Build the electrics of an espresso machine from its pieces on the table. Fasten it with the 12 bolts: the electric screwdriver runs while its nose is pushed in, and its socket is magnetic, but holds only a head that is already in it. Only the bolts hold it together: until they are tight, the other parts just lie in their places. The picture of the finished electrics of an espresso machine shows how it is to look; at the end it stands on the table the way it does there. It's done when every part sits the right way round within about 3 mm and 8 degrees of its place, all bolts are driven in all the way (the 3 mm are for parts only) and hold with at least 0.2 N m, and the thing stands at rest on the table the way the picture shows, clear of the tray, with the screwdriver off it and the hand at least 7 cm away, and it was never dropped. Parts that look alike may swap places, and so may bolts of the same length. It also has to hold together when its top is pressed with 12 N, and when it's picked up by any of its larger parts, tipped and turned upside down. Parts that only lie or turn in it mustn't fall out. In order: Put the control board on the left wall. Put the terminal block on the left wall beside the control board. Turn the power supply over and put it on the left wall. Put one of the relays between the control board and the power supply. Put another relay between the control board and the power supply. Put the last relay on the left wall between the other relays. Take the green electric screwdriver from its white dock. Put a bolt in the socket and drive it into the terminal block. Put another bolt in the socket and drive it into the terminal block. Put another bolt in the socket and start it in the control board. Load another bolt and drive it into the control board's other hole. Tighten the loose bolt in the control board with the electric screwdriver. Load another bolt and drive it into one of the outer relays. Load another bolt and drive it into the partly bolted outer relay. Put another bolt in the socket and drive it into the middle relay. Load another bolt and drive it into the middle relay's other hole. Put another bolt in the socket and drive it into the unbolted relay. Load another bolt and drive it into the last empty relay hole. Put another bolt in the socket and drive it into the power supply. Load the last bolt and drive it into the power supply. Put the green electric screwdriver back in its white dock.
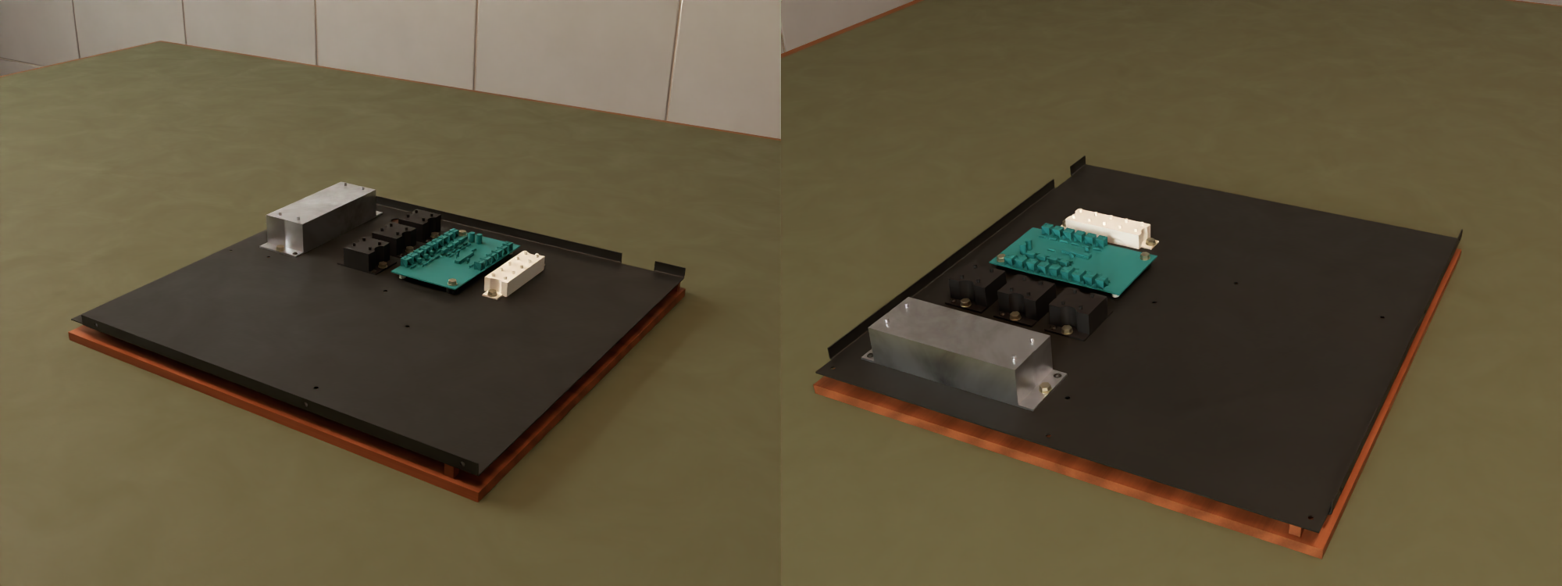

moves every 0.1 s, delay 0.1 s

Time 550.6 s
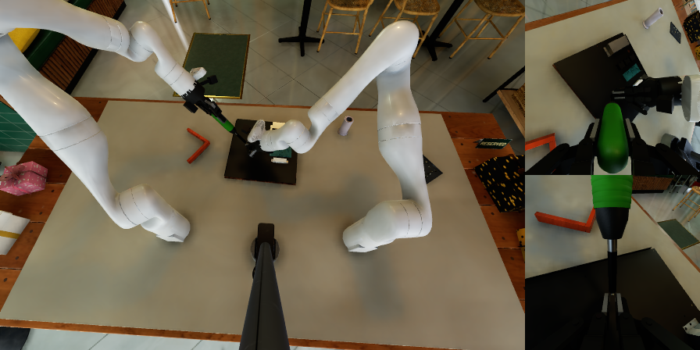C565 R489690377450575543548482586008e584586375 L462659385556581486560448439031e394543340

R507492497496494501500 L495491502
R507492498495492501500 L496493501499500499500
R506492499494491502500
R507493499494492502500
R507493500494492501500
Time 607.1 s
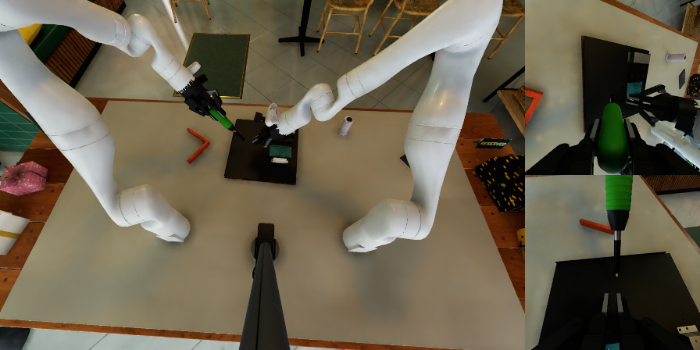C565 R496681375437577512521502598008e599561357 L461656385556582487582443497032e407539337

R500501498
hold
hold
hold
hold
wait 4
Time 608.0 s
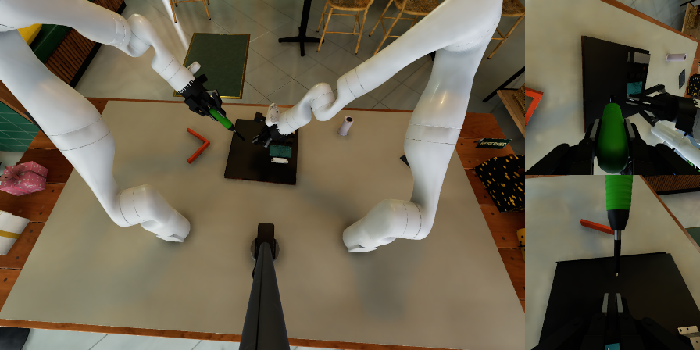C565 R496681375437577512521502598008e599560357 L461656385556582487582443497032e407539337

hold
hold
hold
hold
hold
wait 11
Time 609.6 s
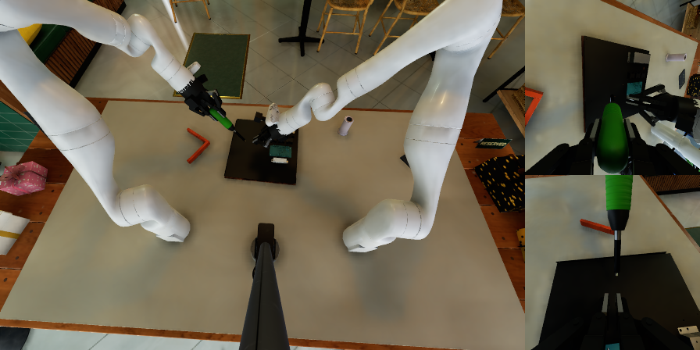C565 R496681375437577512521502598008e599560357 L461656385556582487582443497032e407539337

hold
hold
hold
hold
hold
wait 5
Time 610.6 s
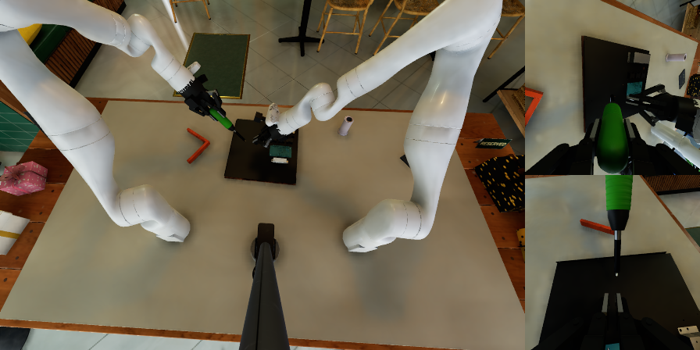C565 R496681375437577512521502598008e599560357 L461656385556582487582443497032e407539337

hold
L501499500
R503501500 L505499498500500501500
R508501500500500499500 L511498496501500503500
R518502499500500497500 L521497493502500507500
R527501498500500497500 L528496492502500510500
R538502497499501496500 L533496490503500511500
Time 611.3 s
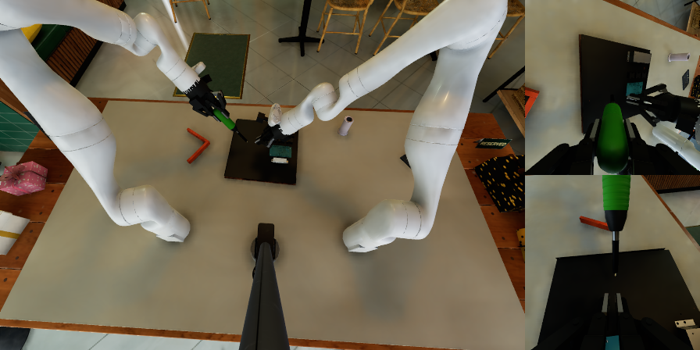C565 R500681374438578512521502598008e596556353 L466655383552585488585447497032e411537334

R545503497498501495500 L532496491503500511500
R548503496498500494500 L530496491503500511500
R552504496498500493500 L528496492503500510500
R553505497498500493500 L528496491503500509500
R553506497498500493500 L528497491502500510500
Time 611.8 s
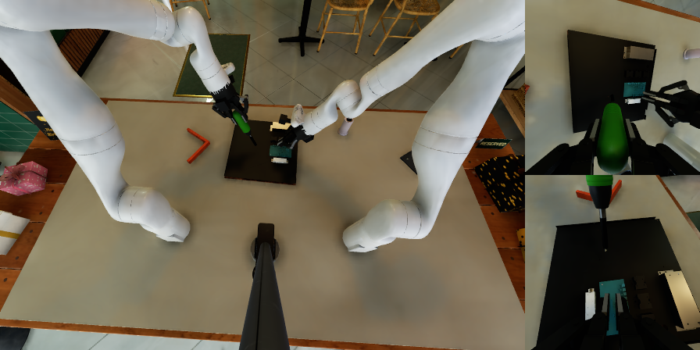C565 R525683372446583510522502597008e595545339 L482653378533594493594466494032e425534328

R553506497498500493500e501492486 L529496492503500510500
R553505498498500493500 L529496491503500510500
R554505499498500493500 L531497491503500510500
R555506499498500493500 L532497491502500511500
R554506499498500493500 L530499491502501510500
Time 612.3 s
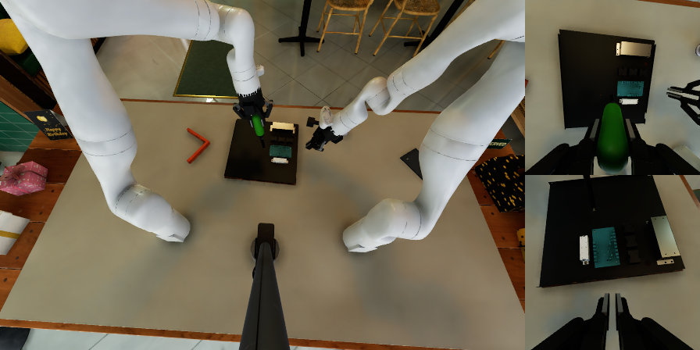C565 R554685371456589508523503597008e598541332 L498652373515599497599485494032e439535327

R554506499498500493500e505499497 L524501493502501508500
R555505498499501493500 L515503496501500505500
R554504498499501493500 L508503498501500502500
R553503499498500493500
R553503499498500493500e504502502 L500500500500500500500
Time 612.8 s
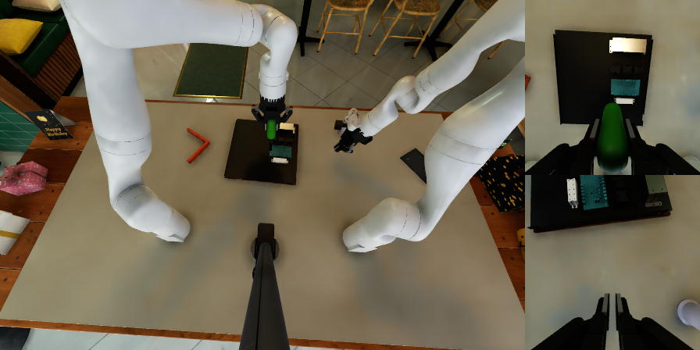C565 R583687369467594506525502597008e603541330 L509652370502600500600498493032e451539329

R554503497498500493500
R555503496498500493500
R555504496498500493500
R554505496498501493500
R555504498499501493500
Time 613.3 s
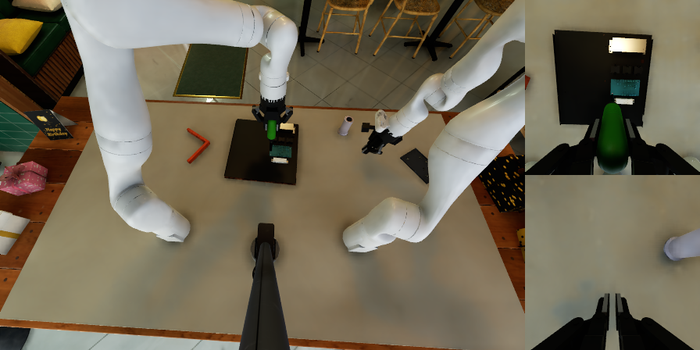C565 R612689367478598503525503597008e608542330 L509653370502600500600498493032e451539329

R555503498498500493500e511507508
R554503498498500493500
R552502497499501493500
R553503497499501493500e513509508
R552504498498500494500
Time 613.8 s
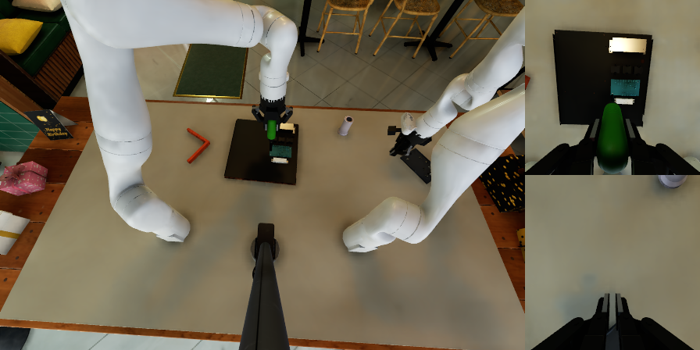C565 R642690365491600501527502596008e616546333 L509653370502600500600498493032e451539329

R545507499498500495500
R535509498499501495500
R520510499
R509507500
R502504500
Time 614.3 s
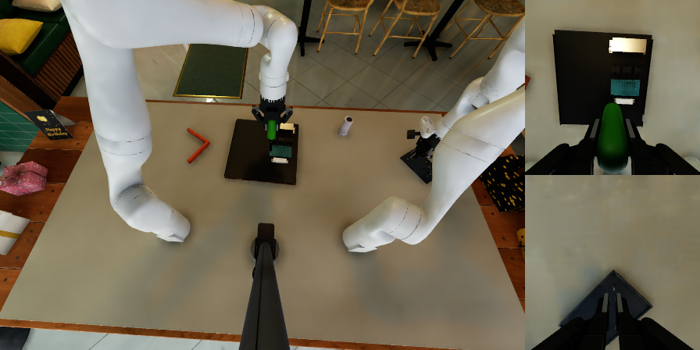C565 R663694364499600498528502596008e623552337 L509653370502600500600498493032e451539329

hold
L500499500
hold
hold
hold
hold
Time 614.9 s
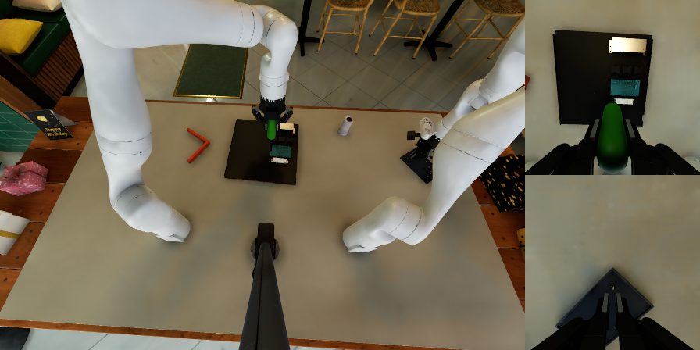C565 R664695364499600498528502596008e624552338 L509653370502600500600498493032e451539329

hold
hold
hold
hold
hold
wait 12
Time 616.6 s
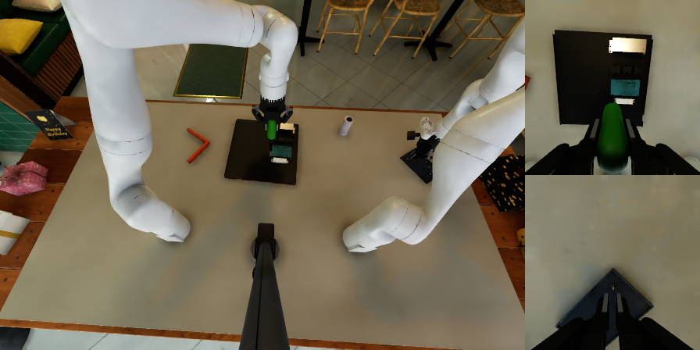C565 R664695364499600498528502596008e624552338 L509653370502600500600498493032e451539329

hold
hold
hold
hold
hold
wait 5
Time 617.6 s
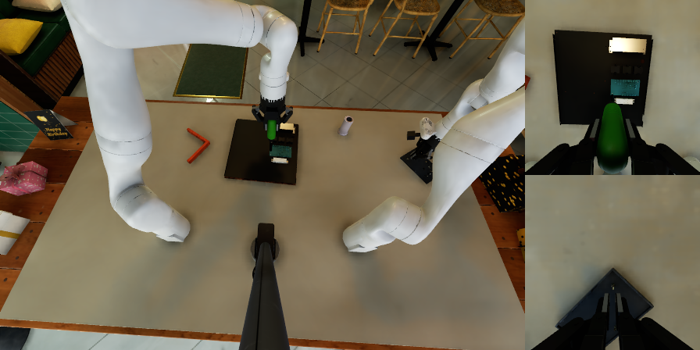C565 R664695364499600498528502596008e624552338 L509653370502600500600498493032e451539329

hold
hold
hold
hold
hold
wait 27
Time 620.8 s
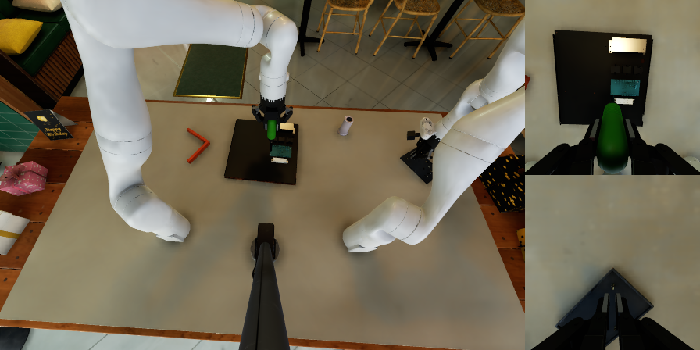C565 R664695364499600498528502596008e624552338 L509653370502600500600498493032e451539329

hold
hold
hold
hold
hold
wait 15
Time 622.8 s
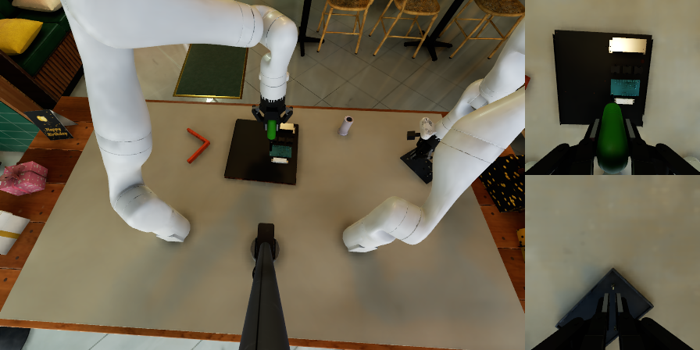C565 R664695364499600498528502596008e624552338 L509653370502600500600498493032e451539329

hold
hold
hold
hold
hold
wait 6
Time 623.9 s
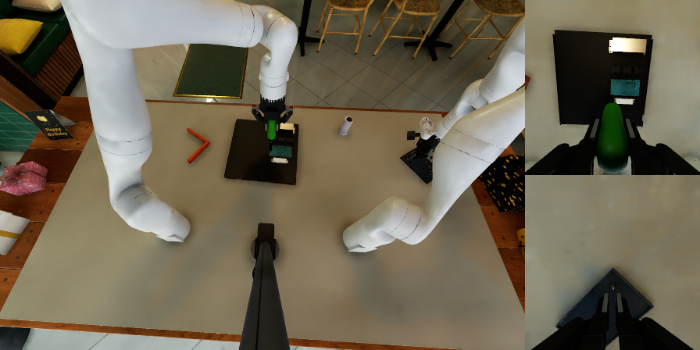C565 R664695364499600498528502596008e624552338 L509653370502600500600498493032e451539329

hold
hold
hold
hold
hold
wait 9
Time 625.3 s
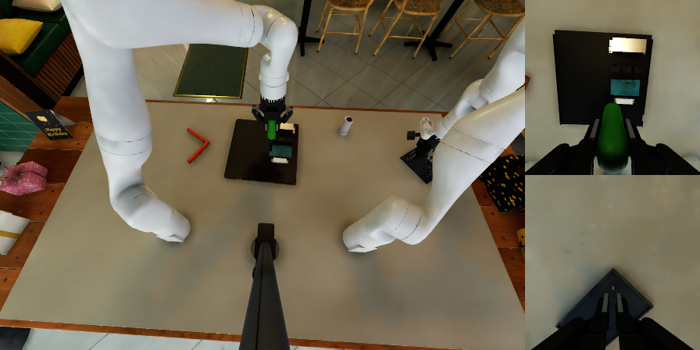C565 R664695364499600498528502596008e624552338 L509653370502600500600498493032e451539329

hold
hold
hold
hold
hold
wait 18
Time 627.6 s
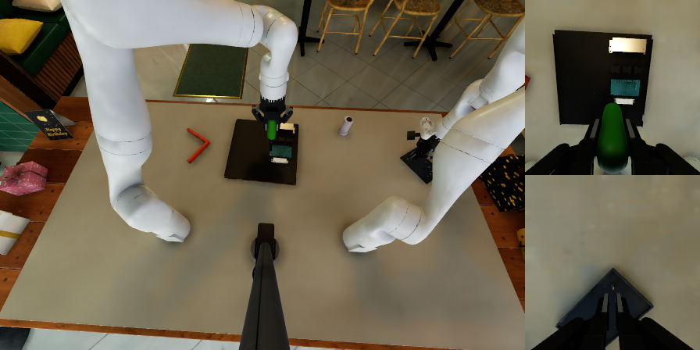C565 R664695364499600498528502596008e624552338 L509653370502600500600498493032e451539329

hold
hold
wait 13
R500501500
R500503500 L500501500
R500506500 L500504500
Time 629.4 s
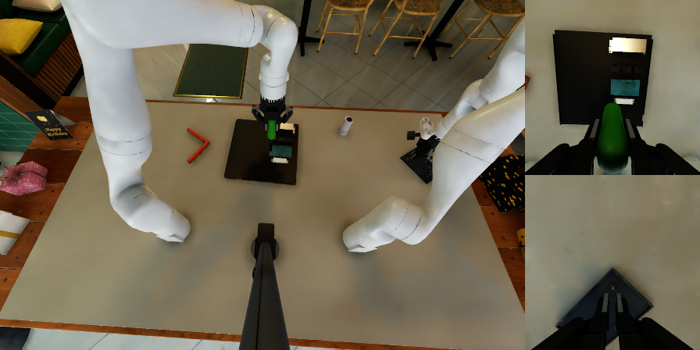C565 R664695364499600498528502596008e624552338 L509653370502600500600498493032e451539329

R501508500500501500500 L500507500
R501509500 L500508500
R500509500500501499500 L500509499
R500507500 L500509499
R499504500500501500500 L500507499
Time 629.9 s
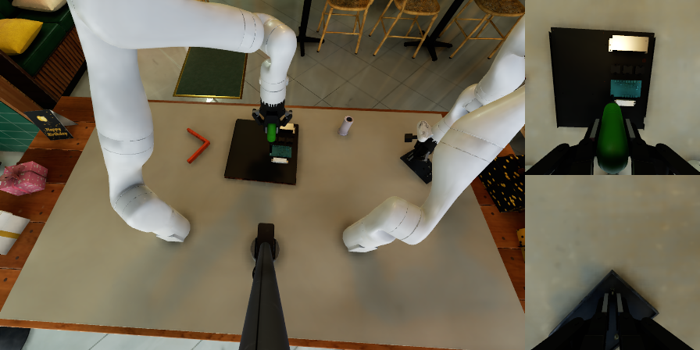C565 R664700364500600498529502596008e626554340 L509657369502600500600498493032e453540330

R500502500 L500504500
hold
L500500500
R500501500500500500495
hold
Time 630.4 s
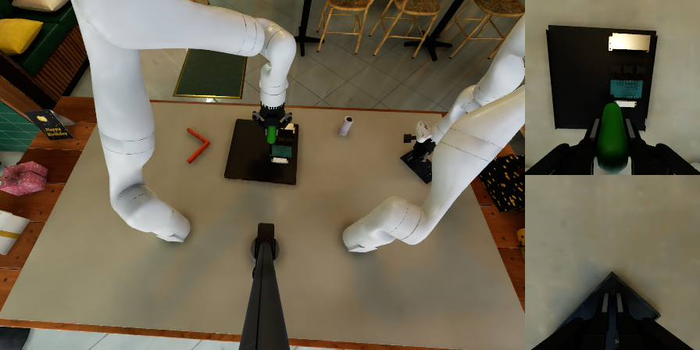C565 R664700364500600498530502595008e626555340 L509659369502600500600498493032e453540331

hold
R500501500
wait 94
L500500501
L500501501
L500502501
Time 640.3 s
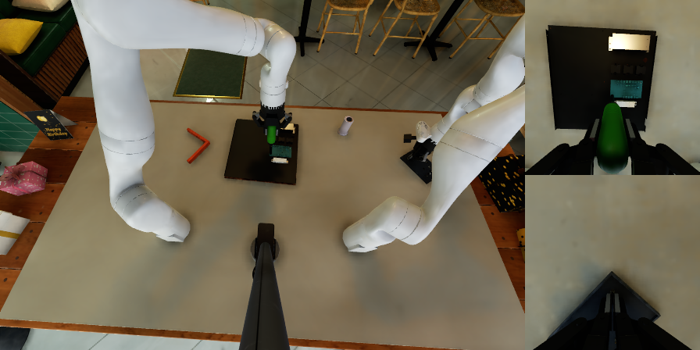C565 R664700364500600498530502595002e626555340 L509659369502600500600498493032e453540331

hold
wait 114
L500500500
L500501500
L500503500
L500505500
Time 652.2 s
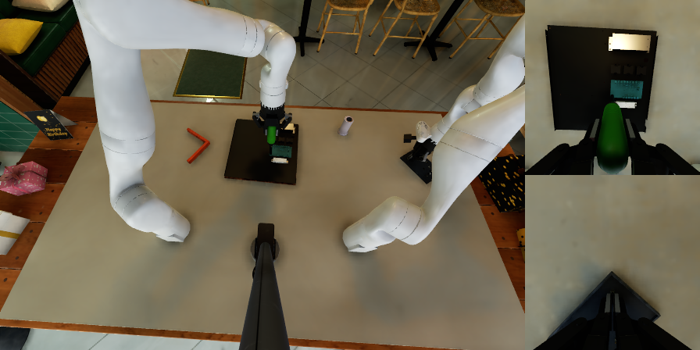C565 R664700364500600498530502595002e626555340 L509660370502600500600498493032e454541331

L500506500
hold
hold
hold
hold
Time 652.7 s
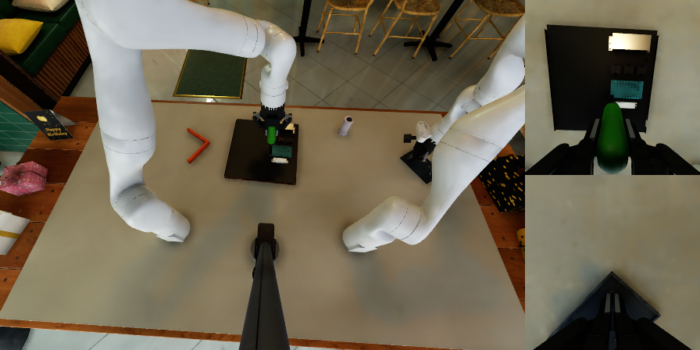C565 R664700364500600498530502595002e626555340 L509660370502600500600498493032e454541332

hold
hold
L500502500
L500500500
L500495500
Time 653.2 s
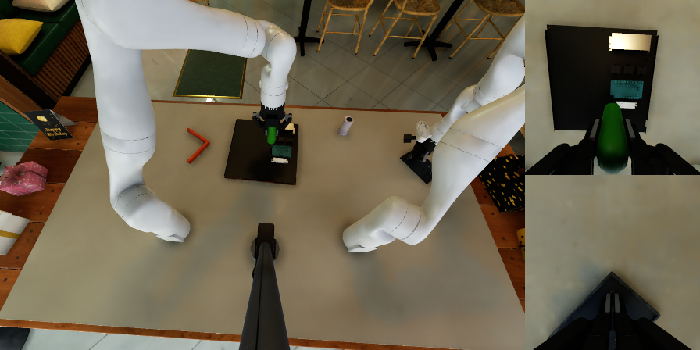C565 R664700364500600498530502595002e626555340 L510660370502600500600498493032e454541332

L499491500
L500484500
L501483501
L500488500
L499493500
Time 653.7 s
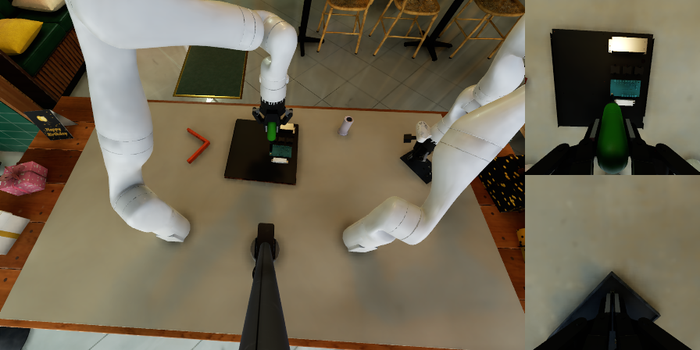C565 R664700364500600498530502595002e626555340 L509655370502600500600498493032e452539330

hold
hold
hold
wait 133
R500499500 L498499498500501499500
R500496500 L493499494500502499500
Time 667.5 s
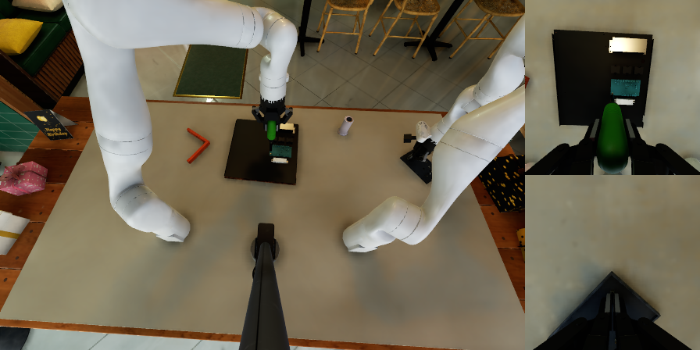C565 R664700364500600498530502595002e626555340 L509653370502600500600498493032e452539329

R497491501 L485499487499504497500
R491485501501500501500e488490494 L477500480499507494500
R480483501501499502500 L471500477499509492500
R469484502501499504500 L469499477499510492500
R457487503501499505500 L470499481499509492500e466490481
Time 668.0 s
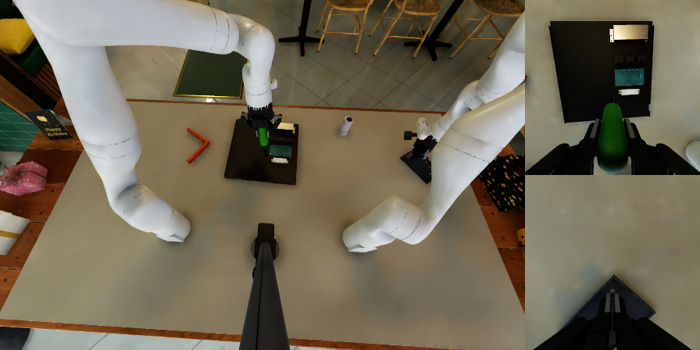C565 R660695364498600499529501596002e622551337 L500654362510600499598490483031e440534323

R452489504501500505500 L473500486499508493500
R449491505501500506500 L477500491499508494500
R449494505501499507500 L480499494500508494500
R448497505501499506500 L482499497500507494500
R448499505502500506500e485494497 L482499498500506495500
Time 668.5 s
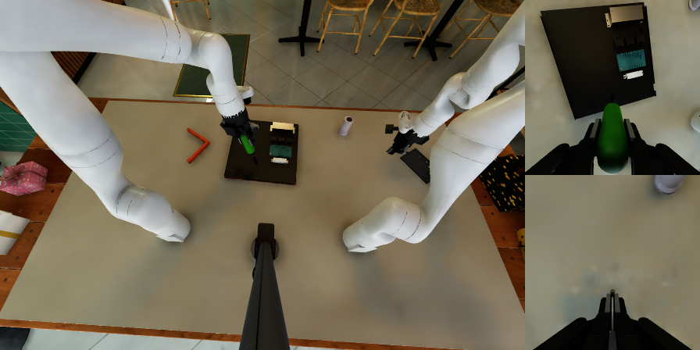C565 R634689366488599501528502596002e612545333 L486654356522597496592477467031e427530313

R448499504502500506500 L483499501500506495500
R448499504502499507500 L484499504500506494500
R448499504502499507500 L484500505500506494500
R447499505502499506500 L484501506501506494500
R447499505502499506500 L484501508501507494500
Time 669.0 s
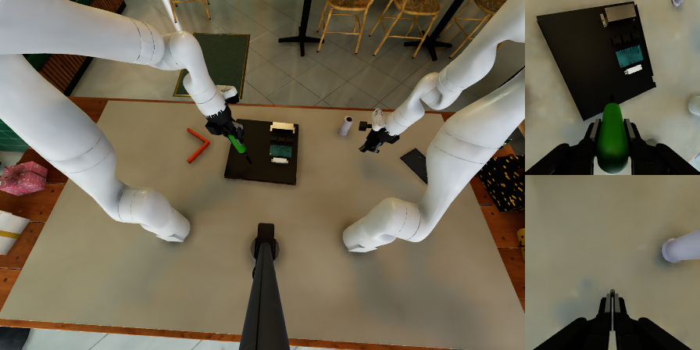C565 R605689369477597504527502596002e606542331 L477654357532595493584468457031e422529310

R446500504501500506500 L485500511501507494500
R447500503502500507500e490500503 L485499514501507494500
R447499502502499507500 L484500518502507493500
R448499504502500506500 L484501523502508492500
R447499504502500506500 L484501529502509491500
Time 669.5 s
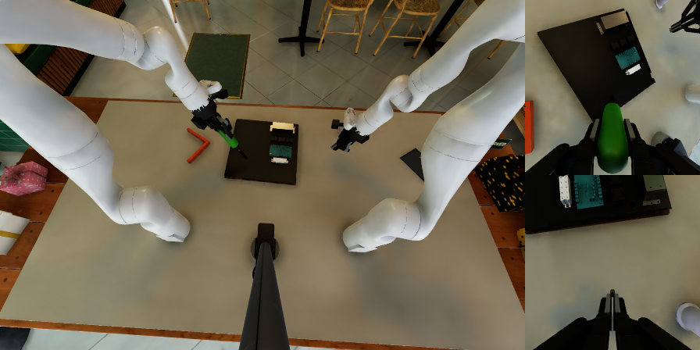C565 R576689372466594507525502597002e599542333 L468655364542590491574461445031e417530315

R447500504502499507500 L484501534503509490500
R448500504502499507500 L486501538503509490500
R447500504502500506500 L491503534503507492500
R446500504502500506500 L497507524502505495500
R446500503502500507500e498512518 L503509512501503497500
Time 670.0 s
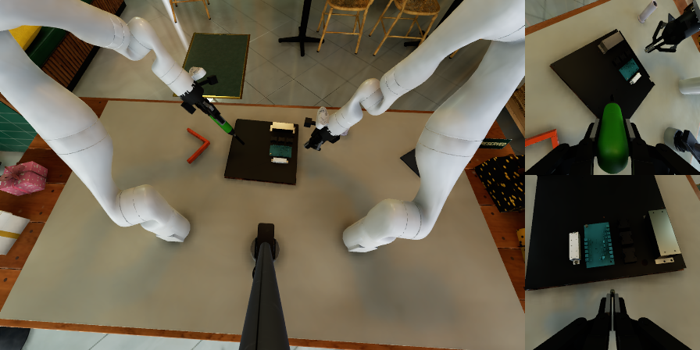C565 R547689374456590509524502597002e596545338 L461656382554583488556453432031e407537333

R447500504502500507500 L505507505
R448501504502499506500 L504504500
R450502504502499506500
R451502505502500506500
R453502505502500506500
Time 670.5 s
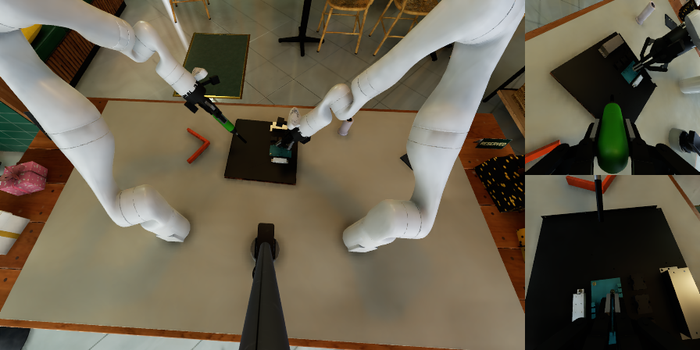C565 R518690376447584511523502597002e594553349 L463660385556582487553452430032e405540339

R455503506503500506500 L499499500500500499500
R458504506502500506500
R466504507502501505500e510545531
R476505504501500503500
R487503502501500502500
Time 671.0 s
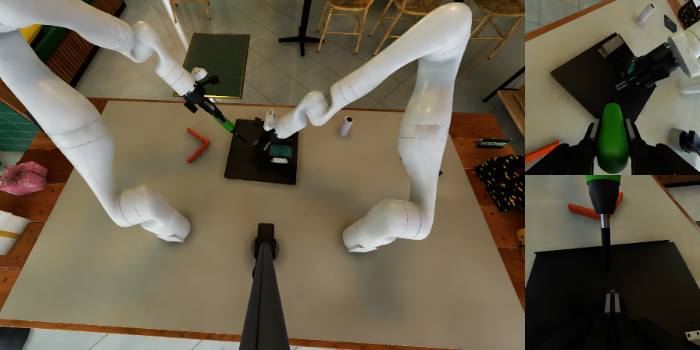C565 R495692378439578513522501597002e600574368 L462659385556582487553452430032e405540339

R495501502e506513507
R499500501500500501500
hold
hold
hold
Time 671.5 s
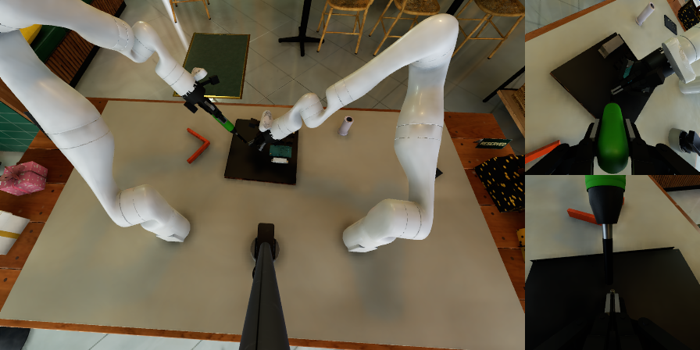C565 R492693379438577514522501597002e602581371 L462659385556582487553452430032e405540339

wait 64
R499501500
R497500499
R495499498
R494498498
R496496499
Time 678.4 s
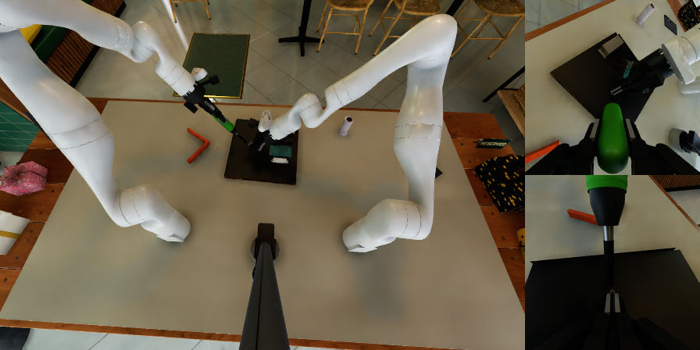C565 R491693378438577513522501597002e601581371 L462659385556582487553452430032e405540339

R497495500
R498496500
R498498500
hold
R499500499502502499500
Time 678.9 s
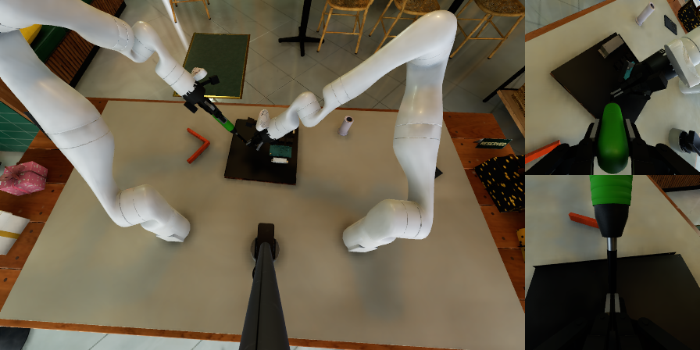C565 R489691378438577514523501597002e599578370 L462659385556582487553452430032e405540339

R499501499504505499500e501513508
R499501499505508499500
R499500500506509499500
R499500499506509499500
R500500500506508499500
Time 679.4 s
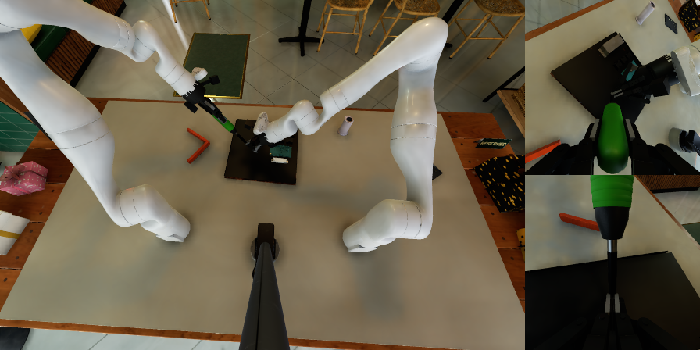C565 R488691378441577525532494594002e598584374 L462659385556582486553452430032e405540339

R499501500506508499500
R499501499506509498500
R499500499504507498500
R500500500502503499500
hold
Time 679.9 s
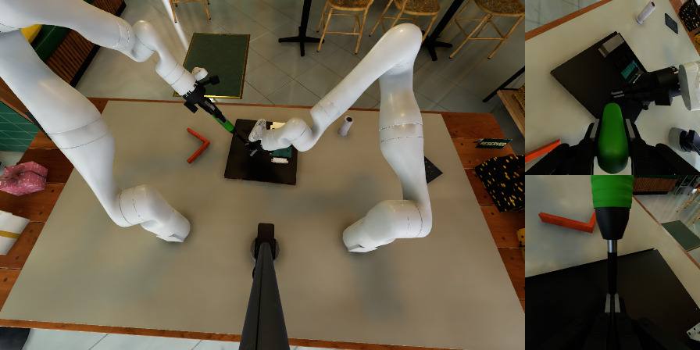C565 R488691377448575542546484587002e587588377 L462659385556582487553453430031e405540339

hold
hold
L501499500500500499500
hold
hold
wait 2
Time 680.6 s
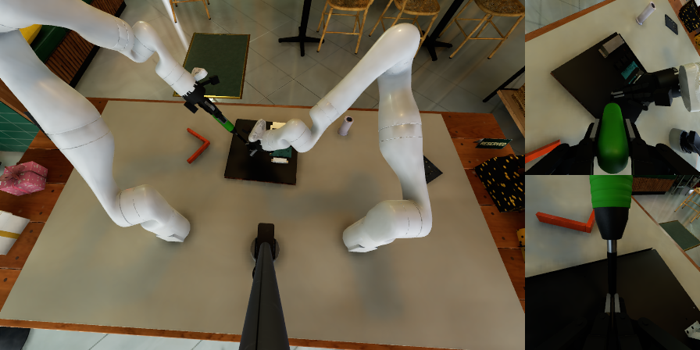C565 R488691377448575542546483587002e586588377 L462659385556582487553453430031e405540339

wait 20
R499501500500500500514
R499501500500500500503
hold
R501499500 L499500500
R502497499
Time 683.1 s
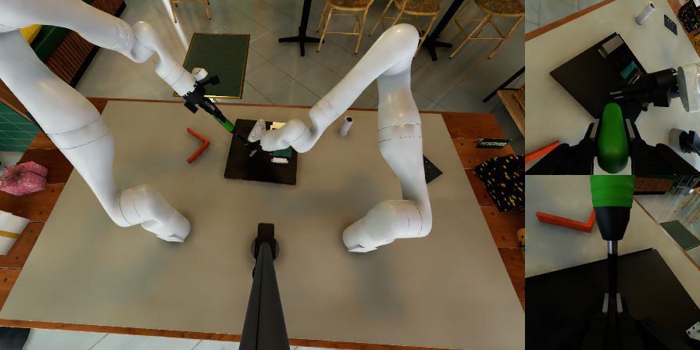C565 R488691377448575542546483587008e586589377 L463659385557582487553452430031e405540339

R505494498499499500500e511496498 L498497501
R507492496498497501500 L496493501
R508491497497495501500 L494491501
R507492498495493500500 L494492500
R506492500494492501500 L496495501
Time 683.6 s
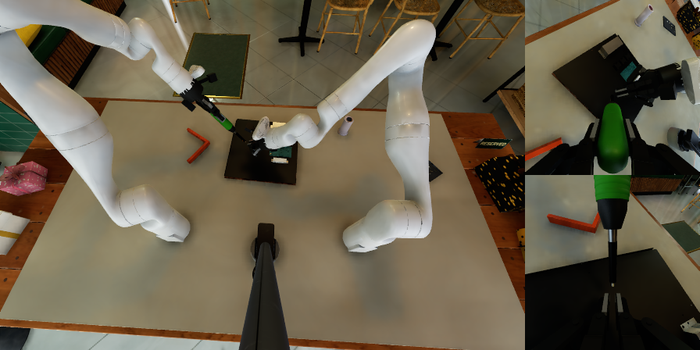C565 R491688376446575537542486590008e593586375 L461657385557581487553452430031e405539337

R507493499494492501500
R507494500495493501500
R505493500495493501500
R505494499495493501500
R504493500496494501500e502477484
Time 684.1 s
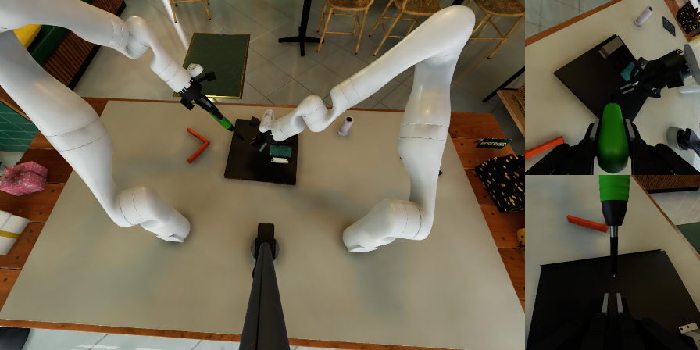C565 R494684375440577521529496596008e603575368 L460656385557581487553452430031e404539337

R503495499496495501500
R502496500497496501500
R501497499498497501500
R502498500e482479484
R502499500499499500500e485485488
